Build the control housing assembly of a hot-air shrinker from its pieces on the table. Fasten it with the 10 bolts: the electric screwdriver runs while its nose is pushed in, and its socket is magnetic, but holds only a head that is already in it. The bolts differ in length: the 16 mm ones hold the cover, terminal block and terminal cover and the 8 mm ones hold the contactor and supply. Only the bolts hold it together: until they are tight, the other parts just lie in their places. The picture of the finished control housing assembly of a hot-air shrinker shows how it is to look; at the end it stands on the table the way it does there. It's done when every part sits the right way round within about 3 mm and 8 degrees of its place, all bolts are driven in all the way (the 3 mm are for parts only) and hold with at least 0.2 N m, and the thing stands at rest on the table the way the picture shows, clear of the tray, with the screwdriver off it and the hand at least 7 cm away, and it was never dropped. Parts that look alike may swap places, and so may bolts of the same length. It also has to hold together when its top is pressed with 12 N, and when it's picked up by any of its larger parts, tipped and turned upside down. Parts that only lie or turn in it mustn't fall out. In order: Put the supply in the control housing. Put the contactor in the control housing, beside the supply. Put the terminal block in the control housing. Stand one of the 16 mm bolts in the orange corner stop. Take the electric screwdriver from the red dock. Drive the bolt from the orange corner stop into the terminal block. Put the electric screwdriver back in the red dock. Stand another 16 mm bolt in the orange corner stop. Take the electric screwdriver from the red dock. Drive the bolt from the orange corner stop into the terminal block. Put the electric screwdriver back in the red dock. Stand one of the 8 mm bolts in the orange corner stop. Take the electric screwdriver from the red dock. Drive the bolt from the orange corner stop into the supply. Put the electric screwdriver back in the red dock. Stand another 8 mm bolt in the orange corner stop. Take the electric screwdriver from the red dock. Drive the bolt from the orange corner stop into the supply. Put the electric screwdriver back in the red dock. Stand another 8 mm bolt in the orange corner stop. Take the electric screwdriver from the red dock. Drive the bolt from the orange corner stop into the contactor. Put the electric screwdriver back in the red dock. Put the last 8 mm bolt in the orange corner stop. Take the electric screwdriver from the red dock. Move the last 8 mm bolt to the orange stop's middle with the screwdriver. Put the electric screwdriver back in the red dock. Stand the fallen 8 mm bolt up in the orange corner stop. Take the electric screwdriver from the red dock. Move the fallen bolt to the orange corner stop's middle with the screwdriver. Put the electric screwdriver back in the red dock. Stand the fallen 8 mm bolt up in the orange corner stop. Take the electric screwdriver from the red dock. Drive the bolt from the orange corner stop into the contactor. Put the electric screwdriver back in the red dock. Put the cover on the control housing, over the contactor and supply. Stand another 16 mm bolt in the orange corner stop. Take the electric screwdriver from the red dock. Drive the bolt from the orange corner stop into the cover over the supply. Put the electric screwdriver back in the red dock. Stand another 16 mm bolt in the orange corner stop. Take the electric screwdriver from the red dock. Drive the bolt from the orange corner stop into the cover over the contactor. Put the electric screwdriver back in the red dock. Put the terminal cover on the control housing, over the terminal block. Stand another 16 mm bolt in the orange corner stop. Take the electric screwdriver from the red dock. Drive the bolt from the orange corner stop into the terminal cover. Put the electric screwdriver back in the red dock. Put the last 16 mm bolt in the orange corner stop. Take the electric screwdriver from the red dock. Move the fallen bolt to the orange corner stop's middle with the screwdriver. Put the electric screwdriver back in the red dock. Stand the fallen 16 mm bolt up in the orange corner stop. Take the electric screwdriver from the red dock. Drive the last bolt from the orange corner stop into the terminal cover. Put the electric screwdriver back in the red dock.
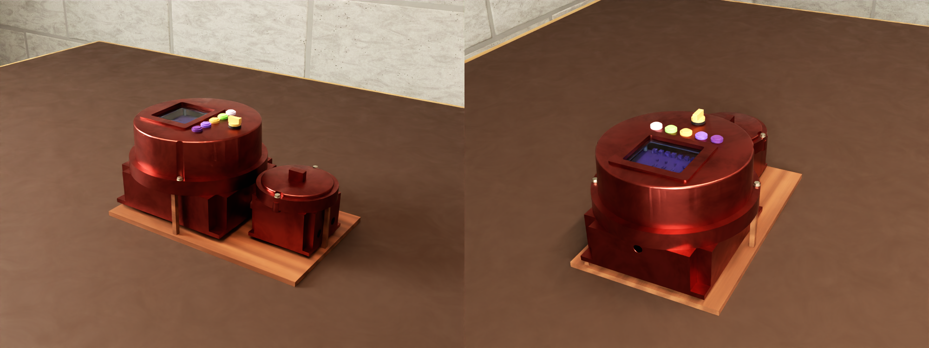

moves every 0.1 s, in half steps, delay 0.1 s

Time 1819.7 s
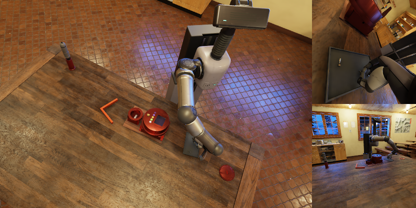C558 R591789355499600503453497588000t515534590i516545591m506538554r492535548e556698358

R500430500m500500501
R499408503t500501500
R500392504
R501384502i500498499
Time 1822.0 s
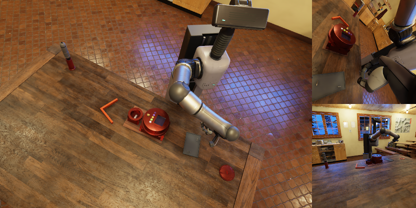C558 R586736355498600503457496590000t515534590i516545591m506537556r492534550e540669369

B491479443
B489477435
B488475429
B488474425
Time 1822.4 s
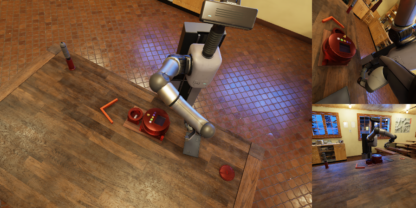C558 R560736361499600504472496596000t515534590i516545591m506537556r492534550e517669382

B488473423
B488473424
B488474427
B489476432
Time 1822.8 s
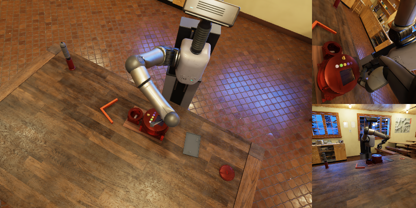C558 R528736375500600504495496600000t515534590i516545591m506537556r492534550e491669406

B490478438
B492481447
B493485458
B495489469
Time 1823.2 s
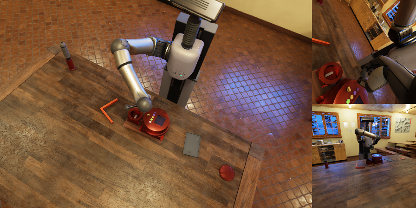C558 R504736392501600503514497599000t515534590i516545591m506537556r492534550e474669429

B497494482
hold
hold
hold
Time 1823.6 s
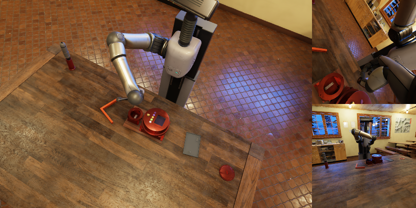C558 R498736399501600503520497598000t515534590i516545591m506537556r492534550e470669437

hold
hold
hold
hold
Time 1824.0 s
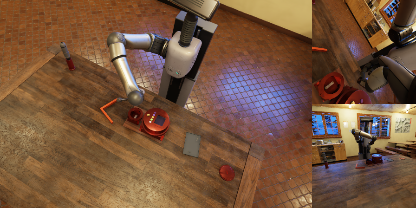C558 R498736399501600503520496598000t515534590i516545591m506537556r492534550e470669437

hold
hold
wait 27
R498500501500496500500
R493502504500492500500
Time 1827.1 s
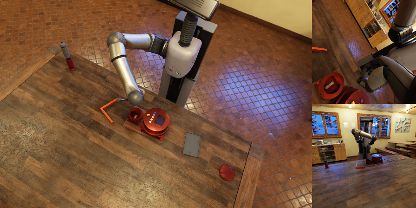C558 R498736399501600503520496598000t515534590i516545591m506537556r492534550e470669437

R485506507500484500500
R477510509500476500500
R468512513500468500500
R462514514500462500500
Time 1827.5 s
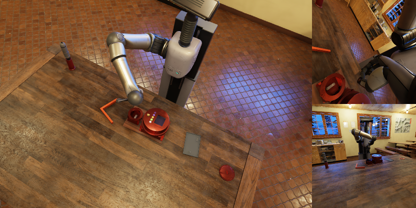C558 R495737400501600503511497599000t515534590i516545591m506537556r492534550e469669438

R457516515501458502500
R455518514501454502500
R456518513501454502500e498490513
R457518510498456501500
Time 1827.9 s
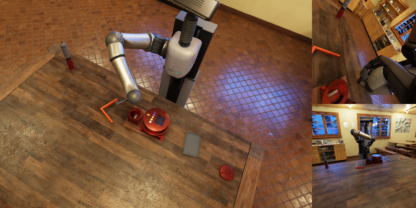C558 R488740402500600504486496599000t515534590i516545591m506537556r492534550e467670440

R459518509498456501500
R459518506500456500500
R461518505500456500500
R460518504500456500500
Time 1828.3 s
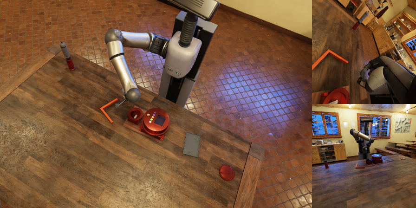C558 R481743404499600503462497593000t515534590i516545591m506537556r492534550e466669443

R462518503500456500500
R463518502501456502500
R463520502499456503500
R465520501498456501500
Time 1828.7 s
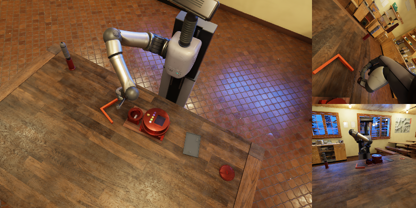C558 R472747405498600503436497577000t515534590i516545591m506537556r492534550e464670446

R465518501498456501500
R467518499500456500500
R469518500500456500500
R471518499500456500500
